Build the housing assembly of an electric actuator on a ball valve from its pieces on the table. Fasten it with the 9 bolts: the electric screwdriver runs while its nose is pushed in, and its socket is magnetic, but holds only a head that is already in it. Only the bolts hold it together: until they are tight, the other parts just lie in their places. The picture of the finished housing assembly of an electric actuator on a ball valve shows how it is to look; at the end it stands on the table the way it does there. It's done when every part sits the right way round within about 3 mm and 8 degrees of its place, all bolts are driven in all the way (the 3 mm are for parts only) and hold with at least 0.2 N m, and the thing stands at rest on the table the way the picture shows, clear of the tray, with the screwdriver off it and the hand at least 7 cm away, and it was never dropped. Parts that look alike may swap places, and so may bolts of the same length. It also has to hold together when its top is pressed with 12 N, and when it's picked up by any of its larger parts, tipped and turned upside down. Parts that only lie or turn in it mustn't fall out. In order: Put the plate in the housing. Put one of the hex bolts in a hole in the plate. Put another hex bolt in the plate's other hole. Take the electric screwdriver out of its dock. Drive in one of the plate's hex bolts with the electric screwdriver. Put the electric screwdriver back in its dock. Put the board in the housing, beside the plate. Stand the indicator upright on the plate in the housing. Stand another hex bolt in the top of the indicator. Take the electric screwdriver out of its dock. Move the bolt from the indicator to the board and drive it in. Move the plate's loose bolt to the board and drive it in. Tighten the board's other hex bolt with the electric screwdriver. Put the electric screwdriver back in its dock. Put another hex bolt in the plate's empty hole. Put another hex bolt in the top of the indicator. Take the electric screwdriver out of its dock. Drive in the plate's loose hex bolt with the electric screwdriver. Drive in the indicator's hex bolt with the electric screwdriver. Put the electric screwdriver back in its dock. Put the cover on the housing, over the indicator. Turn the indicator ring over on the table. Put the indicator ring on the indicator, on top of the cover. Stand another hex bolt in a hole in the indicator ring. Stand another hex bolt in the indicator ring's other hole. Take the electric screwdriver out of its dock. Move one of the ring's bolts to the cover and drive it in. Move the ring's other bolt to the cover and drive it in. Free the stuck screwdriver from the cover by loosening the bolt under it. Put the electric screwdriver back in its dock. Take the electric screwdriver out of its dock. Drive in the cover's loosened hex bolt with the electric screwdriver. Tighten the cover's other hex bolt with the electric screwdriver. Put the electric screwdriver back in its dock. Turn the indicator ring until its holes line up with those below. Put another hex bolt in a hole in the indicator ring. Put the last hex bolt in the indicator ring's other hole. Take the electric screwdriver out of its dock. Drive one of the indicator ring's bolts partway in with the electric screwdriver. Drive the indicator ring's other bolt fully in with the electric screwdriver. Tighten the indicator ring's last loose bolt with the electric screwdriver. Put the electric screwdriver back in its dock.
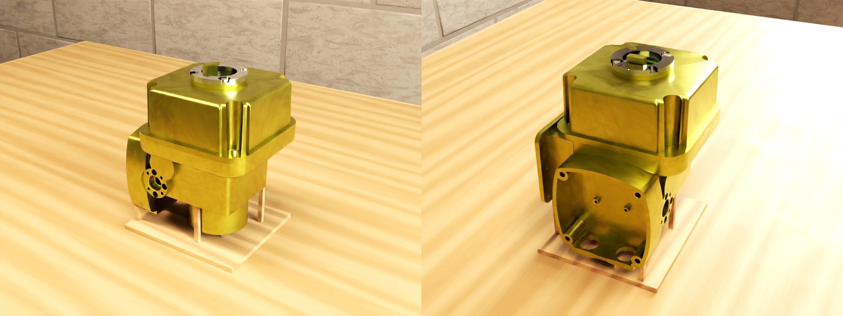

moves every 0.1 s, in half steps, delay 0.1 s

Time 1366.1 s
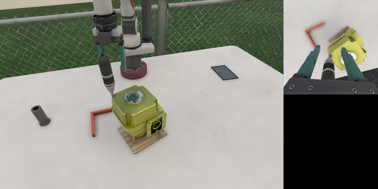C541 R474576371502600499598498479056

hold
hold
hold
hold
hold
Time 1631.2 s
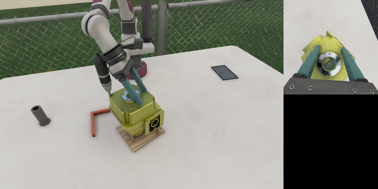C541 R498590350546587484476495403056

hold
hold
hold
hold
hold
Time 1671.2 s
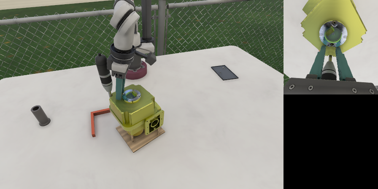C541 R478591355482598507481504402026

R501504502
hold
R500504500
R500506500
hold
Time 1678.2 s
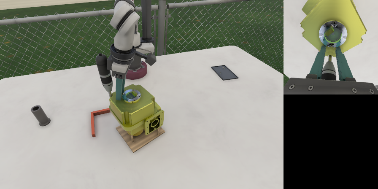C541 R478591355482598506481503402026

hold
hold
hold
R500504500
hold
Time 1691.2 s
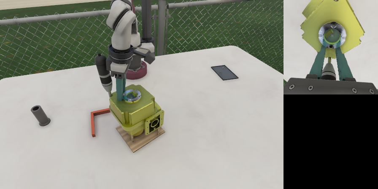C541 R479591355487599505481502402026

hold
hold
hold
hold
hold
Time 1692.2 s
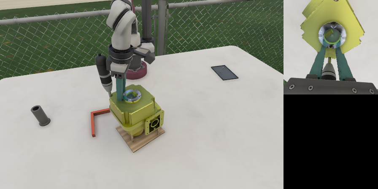C541 R479591355487599505481502402026

hold
hold
hold
hold
hold
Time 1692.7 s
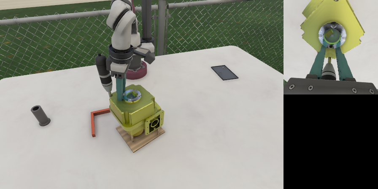C541 R479591355487599505481502402026

hold
hold
hold
hold
hold
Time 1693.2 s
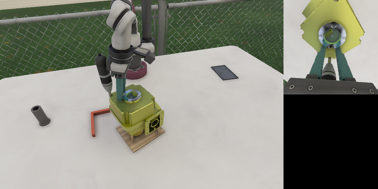C541 R479591355487599505481502402026

hold
hold
hold
hold
hold
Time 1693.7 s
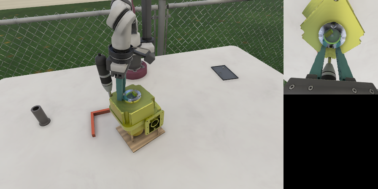C541 R479591355487599505481502402026

hold
hold
hold
hold
hold
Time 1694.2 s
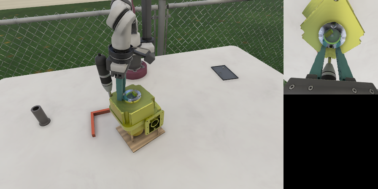C541 R479591355487599505481502402026

hold
hold
hold
hold
hold
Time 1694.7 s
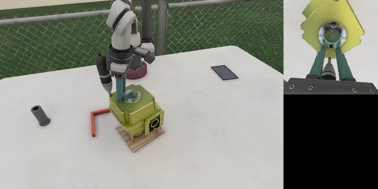C541 R479591355487599505481502402026

hold
hold
hold
hold
hold
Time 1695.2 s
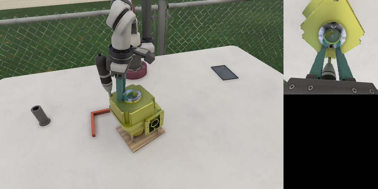C541 R479591355487599505481502402026

hold
hold
hold
hold
hold
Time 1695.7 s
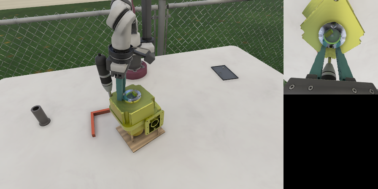C541 R479591355487599505481502402026

hold
hold
hold
R503512501501500497500
R503514501502500495500
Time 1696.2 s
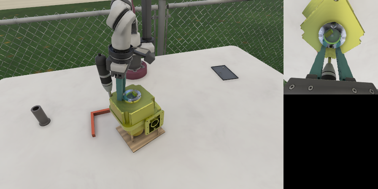C541 R479591355488599504481502402026

R503516501502500495500
R503516501502500495500
hold
hold
hold
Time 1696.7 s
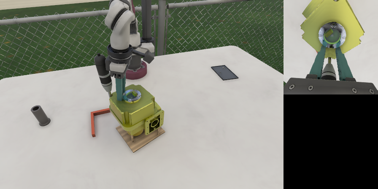C541 R479591355489599504481502402026

hold
hold
hold
hold
hold
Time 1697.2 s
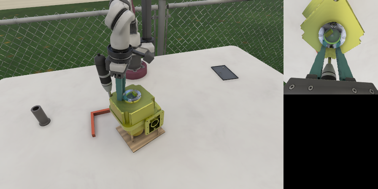C541 R479591355489599504481502402026

hold
hold
hold
hold
hold
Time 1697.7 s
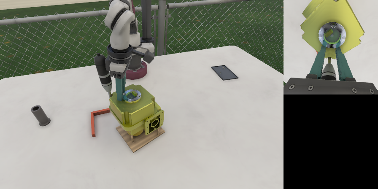C541 R479591355489599504481502402026

R503518501502500495500
hold
R504520500501500493500
hold
hold
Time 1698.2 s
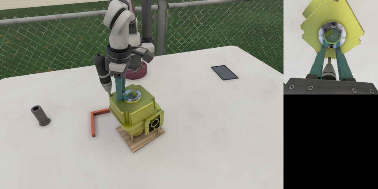C541 R479591355490599504481502402026

hold
hold
hold
hold
hold
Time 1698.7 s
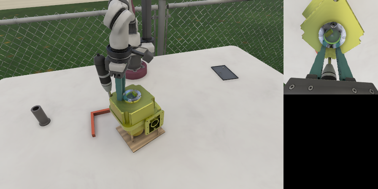C541 R479591355490599503481501402026

hold
hold
hold
hold
hold
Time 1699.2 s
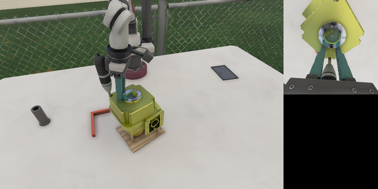C541 R479591355490599503481501402026

R505520502503500494500
R505518502502500492500
R505518502501500490500
hold
hold
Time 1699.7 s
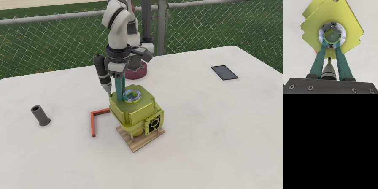C541 R479591355492600503481501402026

R507518501502498492500
hold
hold
R505518502502500492500
hold
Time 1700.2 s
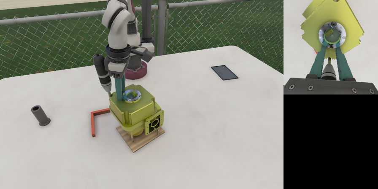C541 R479591355492600503481501402026

hold
hold
hold
hold
hold
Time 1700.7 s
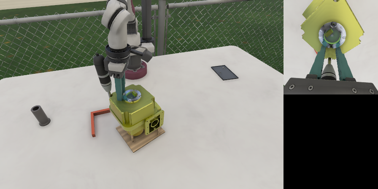C541 R479591355492600503481502402026

hold
R505518502501500490500
hold
R507518501501500490500
R505518502502500487500
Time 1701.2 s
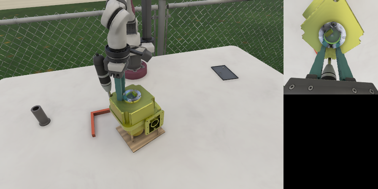C541 R479591355493600503481501402026

hold
hold
hold
hold
hold
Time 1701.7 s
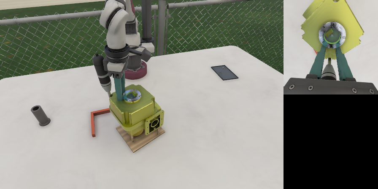C541 R479591355494600503481502402027

hold
hold
hold
hold
hold
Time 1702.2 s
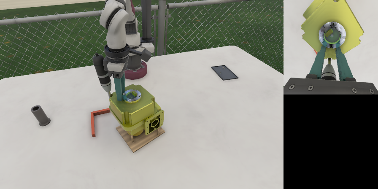C541 R479591355494600503481502402027

hold
hold
R507518501501498488500
hold
R507518501501500486500
